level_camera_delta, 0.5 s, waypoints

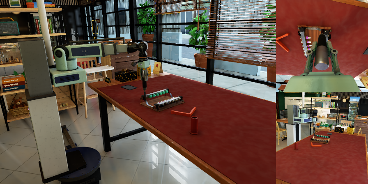R 30 380 1478, 1 100 0, -66 0 75, 29. Base. Camera 593, -1 31 95, 100 4 0

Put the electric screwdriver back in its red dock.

R516438471500500500472 B500500500
